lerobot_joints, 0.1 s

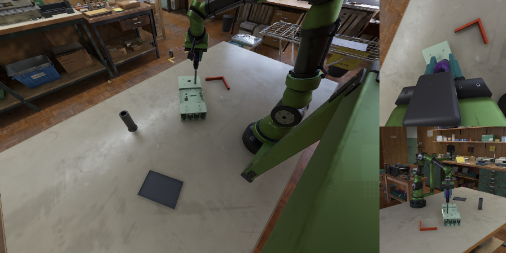R joints -1 14 7 99 -51 63 58, 467 -32 223, 33 -37 -87, -76 -64 -1, 31. Camera 31 449 536, 41 -41 -81, -71 -71 0
{"j1.pos": -0.8, "j2.pos": 14.3, "j3.pos": 7.5, "j4.pos": 99.3, "j5.pos": -50.6, "j6.pos": 63.0, "j7.pos": 58.0, "grip.pos": 33}

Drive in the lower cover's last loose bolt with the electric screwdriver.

{"j1.pos": -0.8, "j2.pos": 14.6, "j3.pos": 7.4, "j4.pos": 99.7, "j5.pos": -50.6, "j6.pos": 62.6, "j7.pos": 58.5, "grip.pos": 0}
